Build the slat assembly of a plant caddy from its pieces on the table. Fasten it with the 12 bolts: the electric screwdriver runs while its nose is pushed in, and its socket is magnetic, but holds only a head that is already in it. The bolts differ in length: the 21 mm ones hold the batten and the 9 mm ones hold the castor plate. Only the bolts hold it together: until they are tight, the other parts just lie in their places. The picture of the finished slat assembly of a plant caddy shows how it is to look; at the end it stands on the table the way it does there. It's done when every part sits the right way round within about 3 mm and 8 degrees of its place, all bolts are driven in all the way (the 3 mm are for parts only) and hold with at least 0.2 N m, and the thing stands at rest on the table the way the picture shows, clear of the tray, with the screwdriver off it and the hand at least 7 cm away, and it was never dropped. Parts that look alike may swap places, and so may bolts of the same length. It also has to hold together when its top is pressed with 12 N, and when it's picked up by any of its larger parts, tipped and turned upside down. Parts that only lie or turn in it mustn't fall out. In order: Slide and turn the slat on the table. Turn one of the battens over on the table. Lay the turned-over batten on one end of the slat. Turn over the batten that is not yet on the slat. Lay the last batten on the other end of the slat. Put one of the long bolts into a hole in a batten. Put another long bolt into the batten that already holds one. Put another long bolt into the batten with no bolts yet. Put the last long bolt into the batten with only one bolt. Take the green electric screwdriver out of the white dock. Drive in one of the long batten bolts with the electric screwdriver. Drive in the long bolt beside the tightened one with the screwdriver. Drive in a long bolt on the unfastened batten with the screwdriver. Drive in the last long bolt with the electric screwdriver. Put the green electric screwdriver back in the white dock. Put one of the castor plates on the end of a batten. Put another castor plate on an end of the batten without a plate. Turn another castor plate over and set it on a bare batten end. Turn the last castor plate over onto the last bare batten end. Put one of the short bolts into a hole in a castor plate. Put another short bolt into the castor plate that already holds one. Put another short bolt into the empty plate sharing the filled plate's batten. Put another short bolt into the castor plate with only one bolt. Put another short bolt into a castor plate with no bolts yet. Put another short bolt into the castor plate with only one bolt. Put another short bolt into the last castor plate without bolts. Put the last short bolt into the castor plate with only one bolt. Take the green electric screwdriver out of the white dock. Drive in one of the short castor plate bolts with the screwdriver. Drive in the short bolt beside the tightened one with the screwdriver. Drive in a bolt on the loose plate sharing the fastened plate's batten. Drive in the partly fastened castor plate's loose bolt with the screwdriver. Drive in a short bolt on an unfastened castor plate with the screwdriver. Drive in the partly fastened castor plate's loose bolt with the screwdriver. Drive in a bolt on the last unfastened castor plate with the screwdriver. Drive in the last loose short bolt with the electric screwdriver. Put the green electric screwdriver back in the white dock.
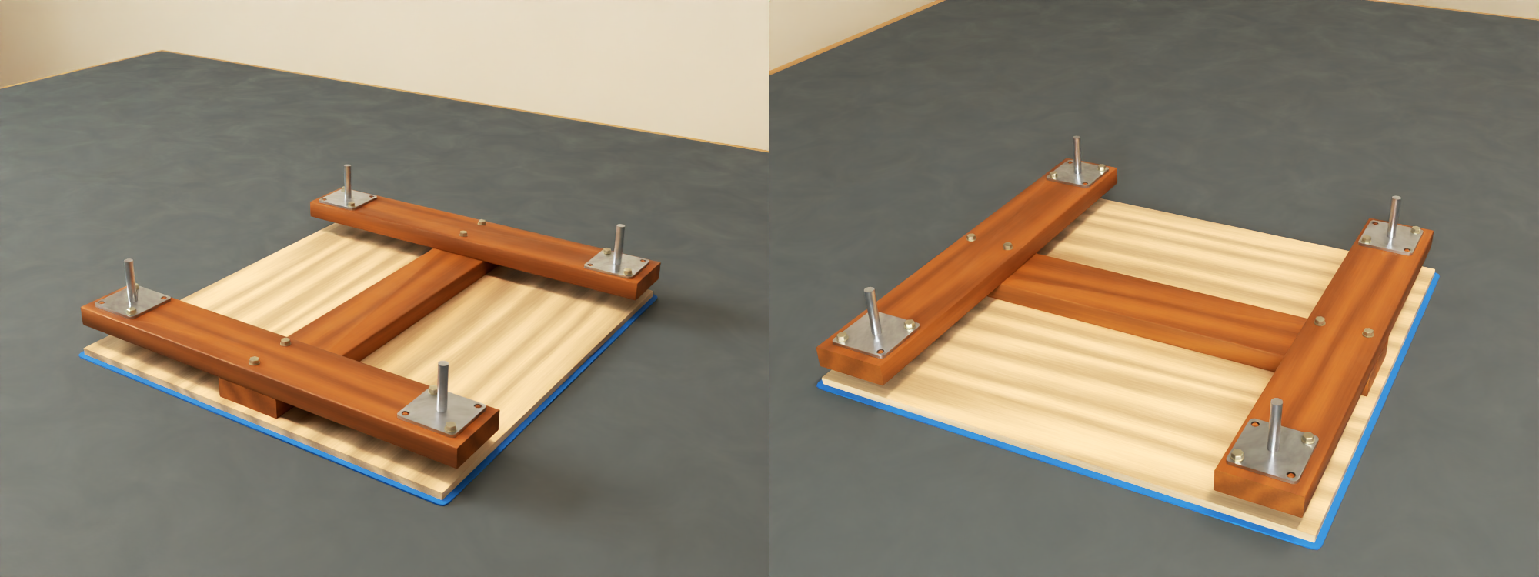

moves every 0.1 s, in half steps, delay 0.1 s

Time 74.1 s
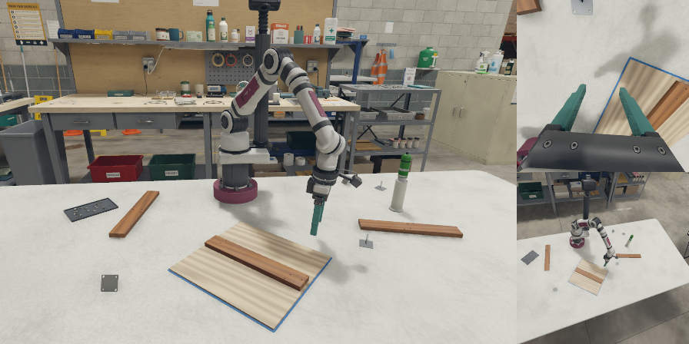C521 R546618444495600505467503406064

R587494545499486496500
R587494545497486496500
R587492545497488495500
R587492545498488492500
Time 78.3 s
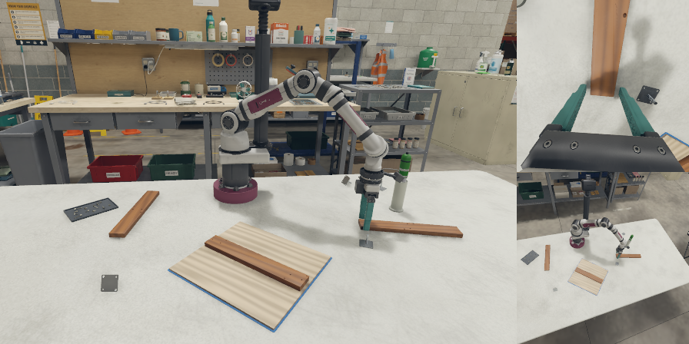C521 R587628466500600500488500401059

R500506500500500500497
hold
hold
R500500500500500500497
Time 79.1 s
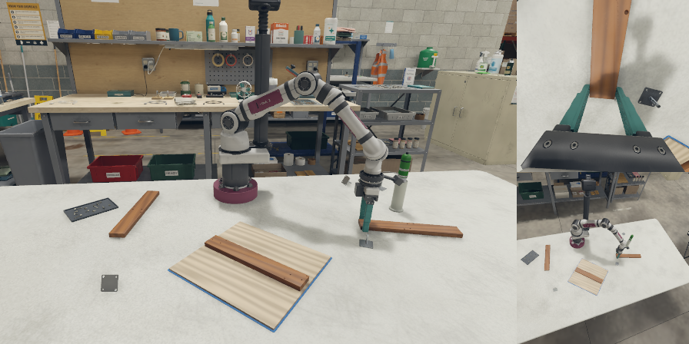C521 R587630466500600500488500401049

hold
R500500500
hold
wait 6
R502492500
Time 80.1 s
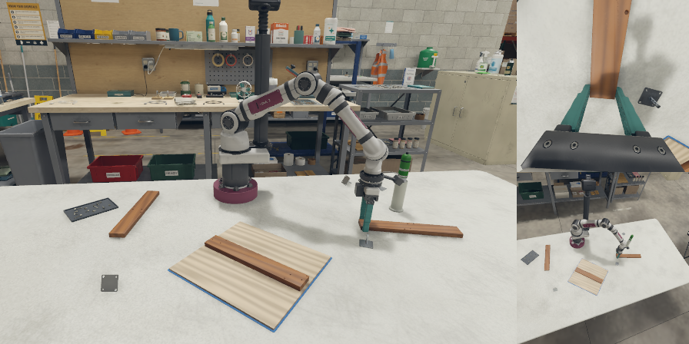C521 R587630466500600500488500401047

R502480502
R504460501500500498500
R508444500
R510428500
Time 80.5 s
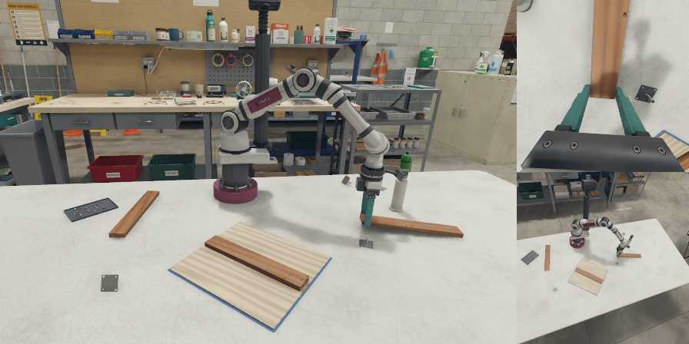C521 R588624466501600500488500401047

R510418498500500498500
R514414497
R520412496499500496500
R526412497499500494500
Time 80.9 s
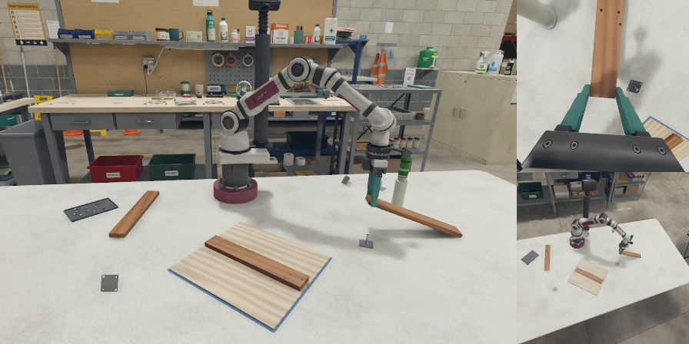C521 R591606466502600500488500401047

R532414495500502492500
R538416494500500490500
R542420495499500486500
R546424496498500482500
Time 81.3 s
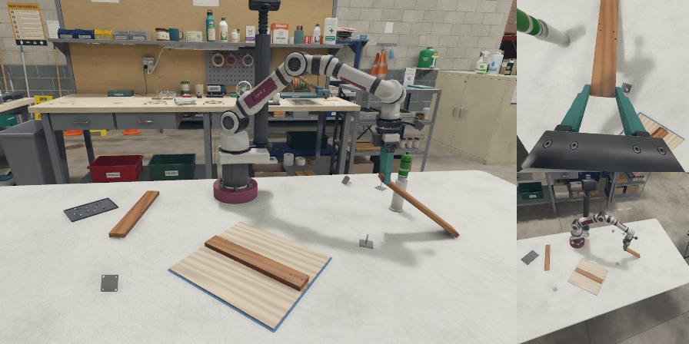C521 R598587465509600499488500401047

R552430495497500476500
R556438494496500472500
R556442494496500470500
R556450492495500466500
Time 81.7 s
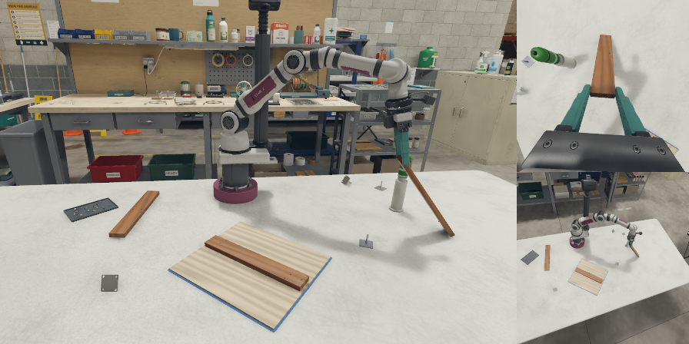C521 R611571464529596496488500401047

R554458493497500464500
R545466493497500468500
R537472492496500472500
R527480492497500478500
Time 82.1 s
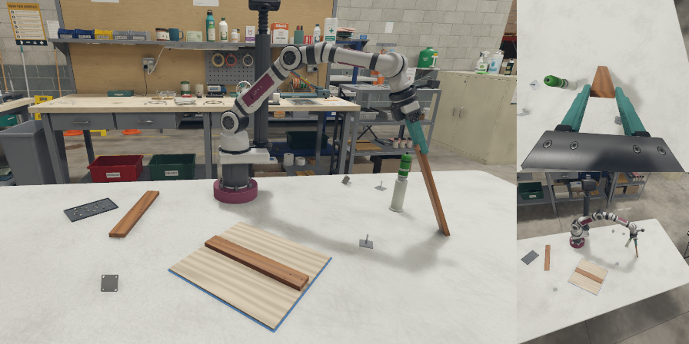C521 R620564463548588495488500401047

R517488494497502484500
R508494498
R502498500
hold
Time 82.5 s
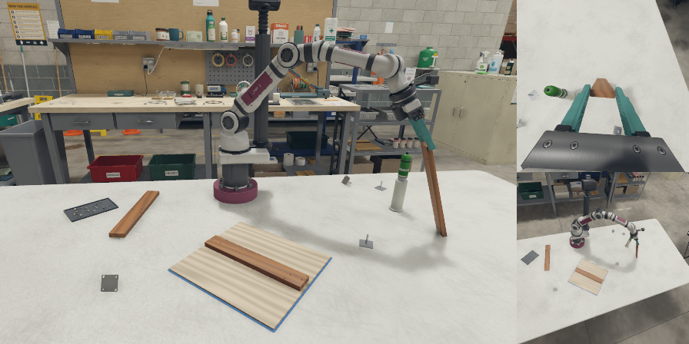C521 R623561462556583493487499401047

hold
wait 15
R498496500500500500490
R492488502500500502490
R482480502502498508490
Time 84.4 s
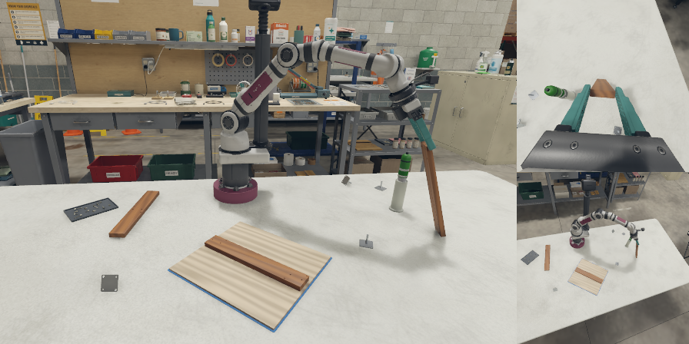C521 R622561462555583493487500401047

R468474503501498516500
R456470503503500522500
R440470504504500528500
R427474505503500532500
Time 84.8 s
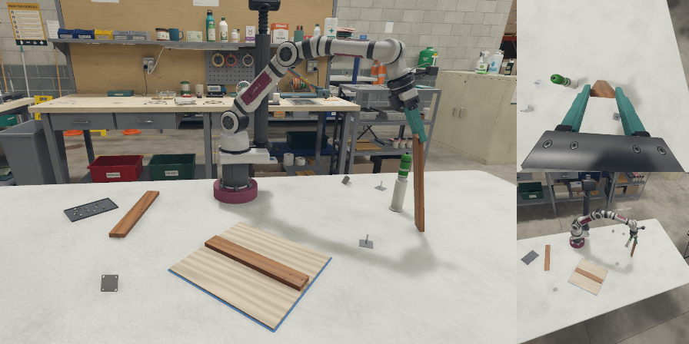C521 R614555463544590495488500401046

R421484504503500536500
R419492505504500538500
R420498507504500538500
R418502507506502538500
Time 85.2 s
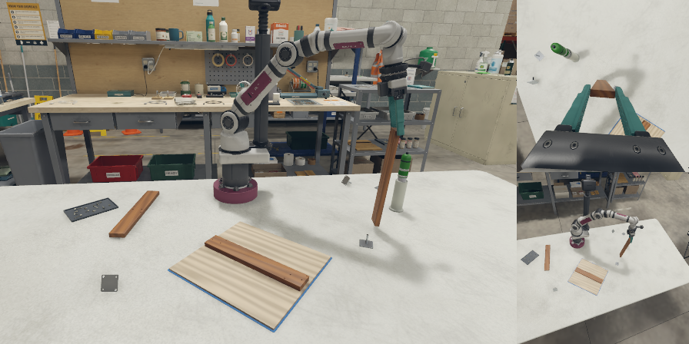C521 R597552464519598497489499401046

R416506507506502538500
R415512505504500538500
R417518505504500538500
R420522507506502538500
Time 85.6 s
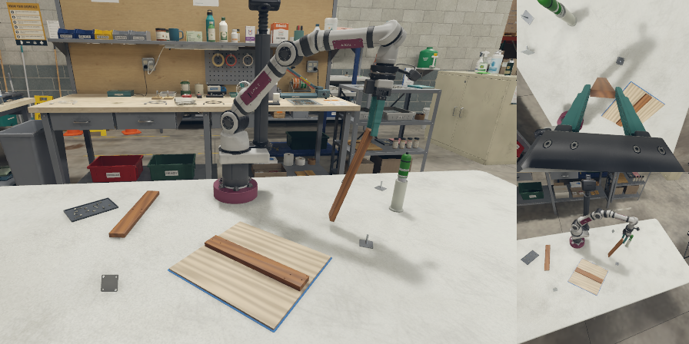C521 R580554465492600500489499401046

R427526505505502536500
R444530504505500532500
R469532500503500524500
R499534496501500516500
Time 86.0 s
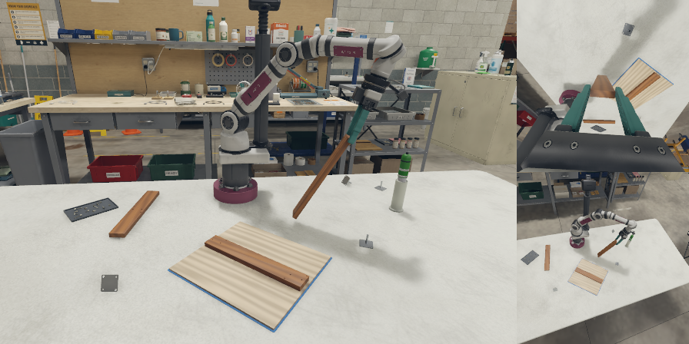C521 R566561466467594504488500401046

R529536494502500510500
R549538492500498502500
R562542491499498494500
R567548490498500488500
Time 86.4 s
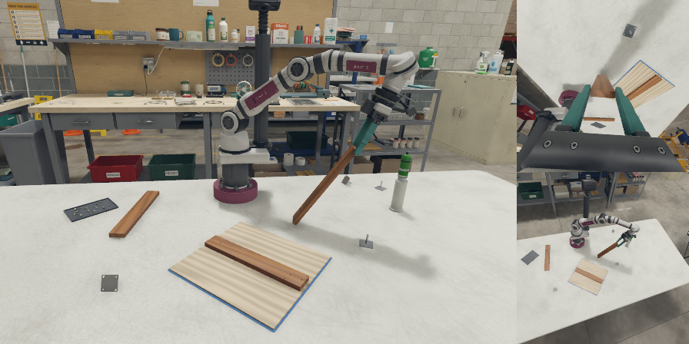C521 R573568465464593504489500401046

R571556489499500484500
R573564487497500478500
R577568486497498474500
R579572488496500472500
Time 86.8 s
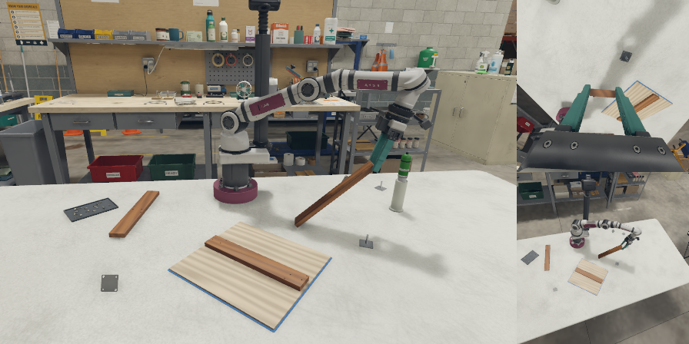C521 R588581463474596503488500401047

R576576490497500474490
R568578492497500476490
R555578491496500480490
R547576490496500482490
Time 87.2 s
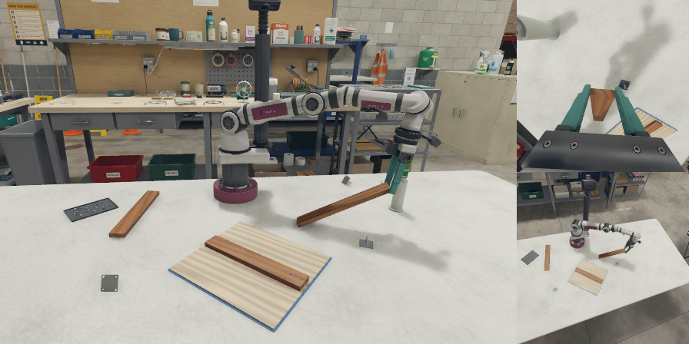C521 R601598461489599501488500401046

R537572492499500484500
R529566494500500488500
R523560495498500490500
R520552498
